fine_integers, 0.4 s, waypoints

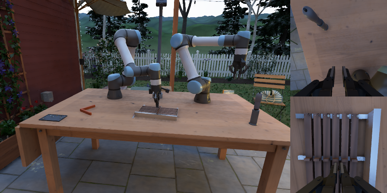R 414 15 76, 0 10 -100, 99 -11 -1, 6. L 338 573 291, -1 1 -100, -13 -99 0, 18. Camera 1563 51 470, -95 -11 -28, -12 99 1
41434,1469,7607,-22883,-20413,-1028,606,33754,57274,29052,-31294,2047,156,1787

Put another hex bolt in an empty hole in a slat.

38291,13136,7449,-23737,-20986,564,23,33762,57266,29045,-31305,2049,136,1787
